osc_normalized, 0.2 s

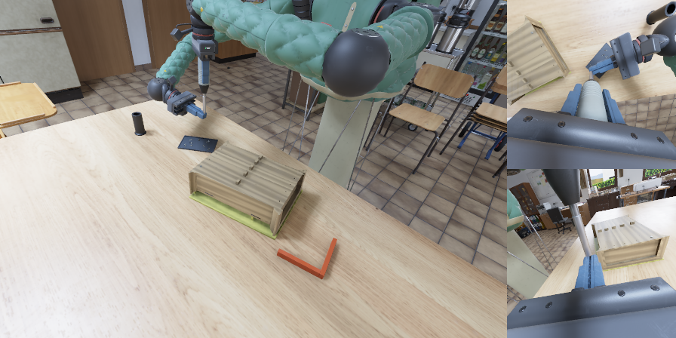R 673 -79 163, -46 87 -19, 88 47 0, 2. L 668 -70 306, 1 -1 -100, -19 -98 1, 37. Base. Camera 1028 725 621, -48 -61 -63, -83 55 9

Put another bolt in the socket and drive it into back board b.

[-0.002, 0.000, 0.003, 0.000, 0.000, 0.000, 1.00, 0.001, 0.002, -0.006, 0.003, 0.003, -0.012, 0.51, 0.000, 0.000, 0.000]
